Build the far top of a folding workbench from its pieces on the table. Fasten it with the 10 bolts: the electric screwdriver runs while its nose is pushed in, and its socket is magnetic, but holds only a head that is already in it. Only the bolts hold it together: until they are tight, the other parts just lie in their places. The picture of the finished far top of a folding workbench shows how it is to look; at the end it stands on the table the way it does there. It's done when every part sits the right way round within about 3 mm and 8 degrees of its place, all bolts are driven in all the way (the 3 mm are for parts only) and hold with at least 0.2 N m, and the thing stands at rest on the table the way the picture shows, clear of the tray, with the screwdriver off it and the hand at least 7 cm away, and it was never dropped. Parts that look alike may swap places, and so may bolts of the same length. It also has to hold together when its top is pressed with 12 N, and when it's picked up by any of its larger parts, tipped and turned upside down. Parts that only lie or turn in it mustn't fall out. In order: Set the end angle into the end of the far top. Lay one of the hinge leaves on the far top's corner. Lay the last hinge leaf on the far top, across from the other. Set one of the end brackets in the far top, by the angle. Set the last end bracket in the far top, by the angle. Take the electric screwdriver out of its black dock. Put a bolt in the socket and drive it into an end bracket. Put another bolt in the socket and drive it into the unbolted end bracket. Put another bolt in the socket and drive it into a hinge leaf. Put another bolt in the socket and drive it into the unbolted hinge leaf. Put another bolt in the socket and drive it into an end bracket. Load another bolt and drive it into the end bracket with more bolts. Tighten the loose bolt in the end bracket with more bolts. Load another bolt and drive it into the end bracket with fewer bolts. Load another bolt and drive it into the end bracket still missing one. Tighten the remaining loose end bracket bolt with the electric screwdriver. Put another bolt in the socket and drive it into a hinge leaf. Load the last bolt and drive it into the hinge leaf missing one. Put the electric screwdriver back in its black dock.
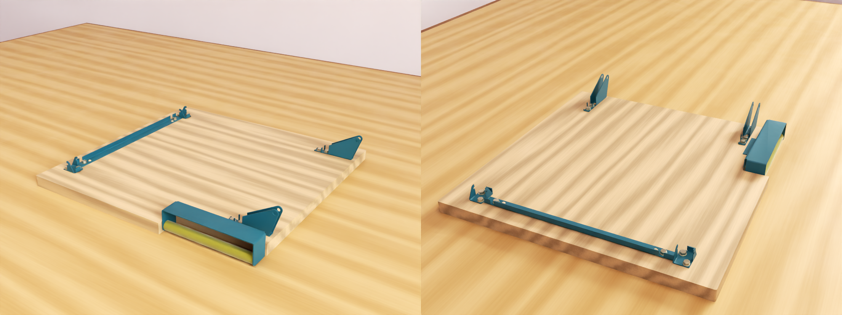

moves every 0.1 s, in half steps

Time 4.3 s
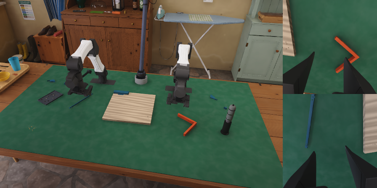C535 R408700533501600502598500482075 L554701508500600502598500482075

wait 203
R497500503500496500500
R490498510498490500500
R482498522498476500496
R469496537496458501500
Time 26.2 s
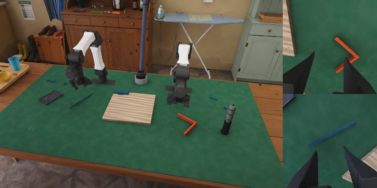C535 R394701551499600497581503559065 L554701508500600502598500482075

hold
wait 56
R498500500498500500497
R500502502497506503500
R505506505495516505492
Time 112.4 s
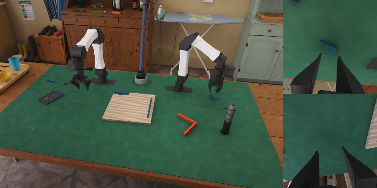C535 R402698546495595470598499481060 L625716561509596527405500532042

hold
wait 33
L498506502500500500500
R502500500 L497516505
L497528505500502502500
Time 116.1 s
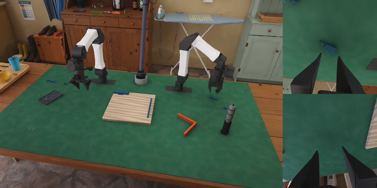C535 R402698546495595470598499481060 L625717561509596527405500531042

L499538504
L499542504
R500500498 L497538503
L497528503
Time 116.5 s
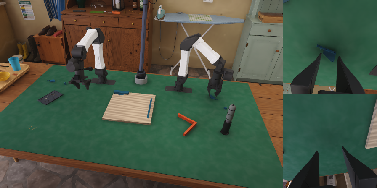C535 R402698546495595470598499481060 L625723562508596527405499532042

L498518502
L498512500
L498508500500502502483
hold
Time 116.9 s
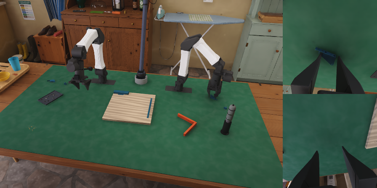C535 R402698546495595470598499481060 L625725562509596527405499532033

hold
hold
R500500498500500498503
R508498490497500497500 L498496500500500500490
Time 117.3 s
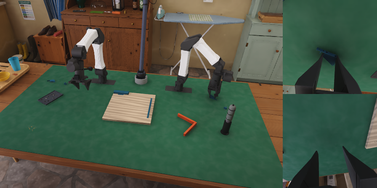C535 R402698546495595470598499481063 L625725562509596527405499532032

R520494477495500495493 L502480500
R536490459490500490500 L502460500500500498500
R559484440486498483496 L503438493500502498500
R577480430483498477500 L499430486496510499500
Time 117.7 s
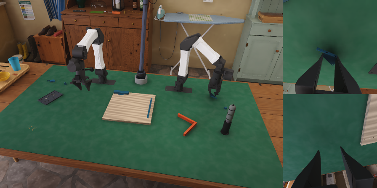C535 R408697541501594466598493481052 L625721561509596528406499533032

R587478428484498475497 L491432475495520503500
R593478430486498474500 L476446456490540508500
R598478433488496472497 L462458437486558511500
R604478440490496472500 L448470423483574514500
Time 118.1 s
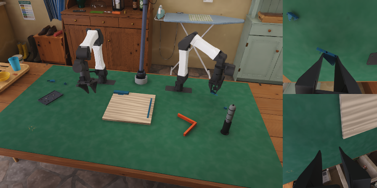C535 R423694529515589458596476484046 L621711555510597521414498551032

R607478446492494471496 L441478417481582514500
R610478451494494471500 L435480420481586516500
R611478455496494470497 L431480427481588514500
R614478461497492470500 L428480434481588514500
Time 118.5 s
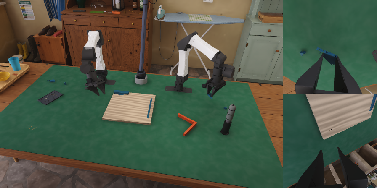C535 R441690520531584455591459488039 L611708541507600505449499586032

R616478468499492469496 L424482441481588514500
R618478476502490471500 L422480445480588513500
R619476482504490471497 L421480450480588511500
R620476488506490470500 L420480452479590509500
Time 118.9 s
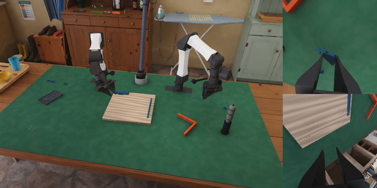C535 R461686516548577457583444492032 L598705532499600492499508600032

R620478494508490470497 L421480456477588509500
R621478500510488471500 L422480460477588509500
R620476506510486473496 L420480464475588509500
R620476515512486473500 L421480468475588508500
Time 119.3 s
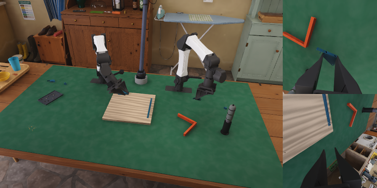C535 R481682515563569465572431494025 L585702525486598483549522585032

R619476521514486472497 L420480472473586508500
R616478526515484474500 L419480475471586508500
R611478531515484476500 L419480477471584508500
R597480530514486481500 L418480479469586509500
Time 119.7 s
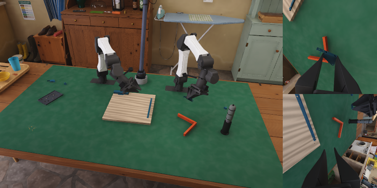C535 R501678519575561476561421493022 L571698521471593478582536545032

R573486527513488485500 L416480482467586507500
R547490516508492490500 L415480484465584510500
R524496509505496495503 L413480486463584510500
L413480488464582512500
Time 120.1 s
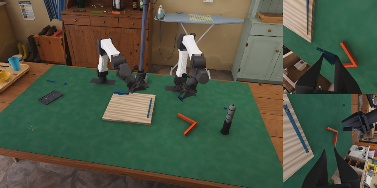C535 R510677523580557483557418491025 L557695518455587479589544493032

R506498501500498498496 L412478493462582512500
L411478495462582512500
L405478498460582515500
L404478501459580517500
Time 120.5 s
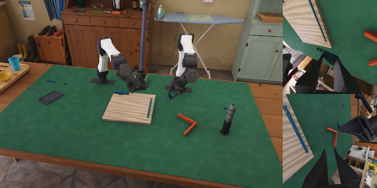C535 R511676523581557484556418492021 L542692518440579486570543443032

L401478505459580519500
L400476512458578522500
L401478516458574522500
L414482517465564520500
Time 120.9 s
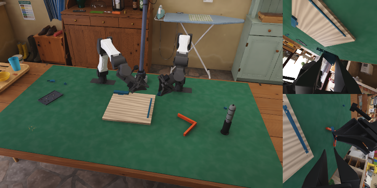C535 R511676523581557484556418492021 L525688520428569499530530409032

L433486513473548516500
L456490506482530512500
L476492503
L487496499
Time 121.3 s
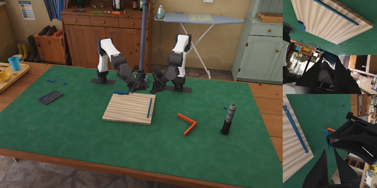C535 R511676523581557484556418492021 L517687522424564507508520402032

hold
hold
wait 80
R506504501
R508512500
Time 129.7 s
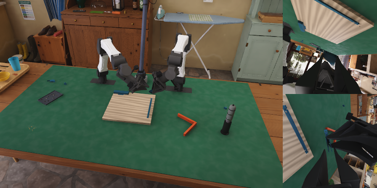C535 R511676523581557483556418492021 L516687522424564507508520402032

R513520501
R521528502500498500500
R527528502
R528524498
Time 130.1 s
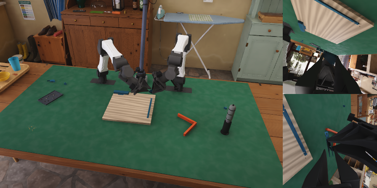C535 R514680523581556484556417493021 L516687522424564507508520402032

R526518496498500500500
R520514496
R516508497
hold
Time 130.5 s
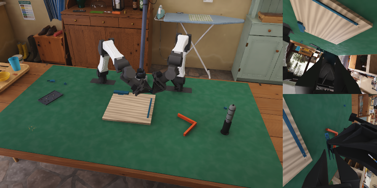C535 R516681523581556483556417493021 L517687522424565507508520402032

hold
R512506497500500498486
hold
hold
R510508500500498500500
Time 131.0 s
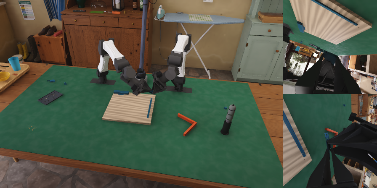C535 R516681522581556483556417493008 L517687522425565507508520402032

hold
R510508500500500500497
hold
R510508500
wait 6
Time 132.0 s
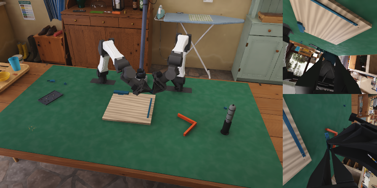C535 R516681522581556483556417495008 L517687522425566507509520402032

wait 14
R508506500 L492494500499504504514
R502502500 L492494502501502504509
R500502500500500500500 L492494502
R502502500
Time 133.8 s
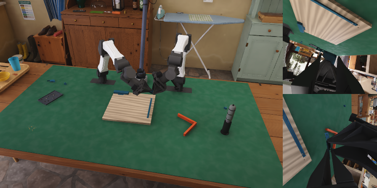C535 R516681522581556483556417495008 L517687522425566507509520402041

L500490500
L514480499
L526474496
L534470495500500502500
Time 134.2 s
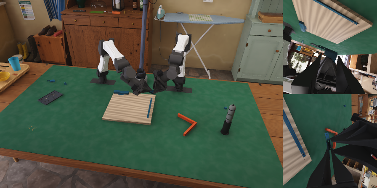C535 R516681522581556483556417495008 L519684522424565507507520402041

R494504493504506501500 L534478495502496500504
R480512482511516506500 L534492497504488491500
R460524468523528511500 L542510497510474481500
R432534453537544519500 L558522493514460468500
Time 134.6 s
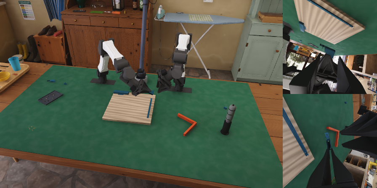C535 R513682520578559481557419486008 L525683521427568504515522404045

R410542444546556525500 L574530494518446461504
R396546445549564528500 L583534494519436457500
R389546451549568528500 L587538495519430457503
R383546460549568528500 L589538497520426459500
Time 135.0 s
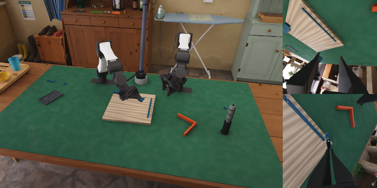C535 R497690511560576475556438445008 L538689519446584490552524418052

R380546467549568528500 L587538497516424460504
R378544474547568529500 L585538498514422460500
R378544484545566529500 L582536500510424463503
R377544492545566529500 L580534501509424465500
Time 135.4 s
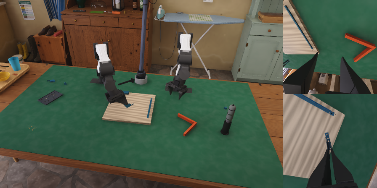C535 R476698507536591480535467412008 L553695519475595480587513453059

R377542500543564529500 L570530501506434470500
R375542507543564529500 L554522503503448477500
R380540514539558528500 L535514501501468485500
R389542518537552527500
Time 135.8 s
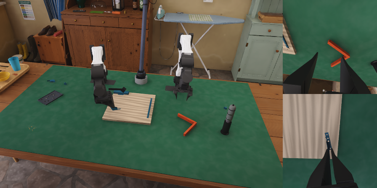C535 R455705508514599495503495400008 L563700519496598478599500484059

R414546517529540522500 L508502500499494496504
R443552512520528516500
R469548507510516508500 L504502501500498500497
R485542507
